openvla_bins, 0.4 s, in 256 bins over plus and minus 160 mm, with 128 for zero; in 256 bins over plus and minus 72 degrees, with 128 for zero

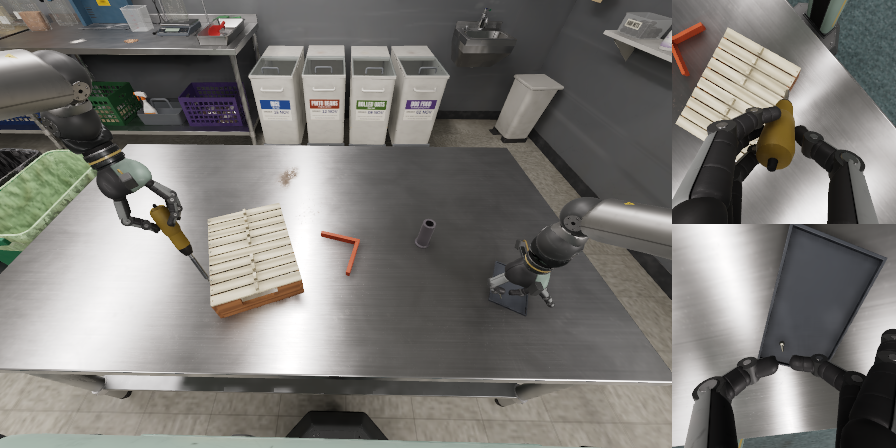R 469 191 729, 0 66 75, 99 10 -9, 11, tips 0 -15 129, 23 102 129, 0 13 131, -23 103 129. L -394 -5 597, 33 77 55, -70 58 -41, 30, tips 0 19 144, 23 -12 144, 0 -29 146, -23 -14 145. Base. Camera 703, 0 -66 -75

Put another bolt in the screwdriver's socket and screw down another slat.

128 128 128 128 128 128 23 128 128 128 128 128 128 128 128 128 128 128 128 132 135 119 128 128 128 30 128 128 128 128 128 128 128 128 128 128 128 128 128 128 128
